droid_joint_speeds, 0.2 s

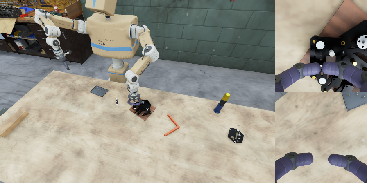R joints 129 33 -121 109 -72 26 107, 382 -270 252, 0 0 -100, 58 81 0, 21, tips 0 -19 130, 0 19 131. L joints 90 33 -119 74 -61 7 58, 448 332 33, 0 0 -100, -26 97 0, 1, tips 0 9 129, 0 -8 129. Torso joints 496. Base. Camera 1062 582 916, -64 -23 -73, -29 96 -5

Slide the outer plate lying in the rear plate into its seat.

[0.00, 0.00, 0.00, 0.00, 0.00, 0.00, 0.00, 0.83, 0.000, 0.000, 0.000, 0.000, 0.000, 0.000, 0.01, 0.00, 0.00, -0.01, -0.01, 0.01, -0.01, 1.00, 0.000, 0.000, 0.000, 0.000, 0.000, 0.000, 0.000, 0.000, 0.000, 0.00]
